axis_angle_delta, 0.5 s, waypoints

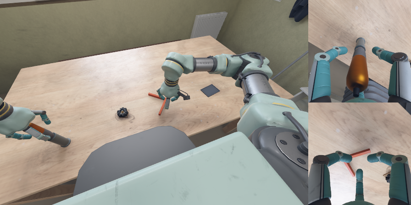R 396 -206 868, 0 0 -100, 0 100 0, 40, tips 0 -28 133, 25 14 133, -24 14 133. L 397 366 918, 0 5 -100, 93 -37 -2, 69, tips 0 43 146, 37 -21 146, -37 -21 146. Base. Camera 94 -23 1356, 54 -19 -82, -33 -94 0

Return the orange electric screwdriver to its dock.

right position: 0.0 0.0 0.0; rotation: 0.99 -0.13 -0.06 0.1; thumb: 0.0 0.1 0.1; index: 0.0 0.0 0.0; middle: 0.0 0.0 0.0
left position: 0.0 0.1 10.1; rotation: 0.71 0.34 0.62 0.1; gripper: 6.9; thumb: 0.0 0.0 0.0; index: 0.0 0.0 0.0; middle: -0.1 0.0 0.0
base: 0.0 0.0 0.0
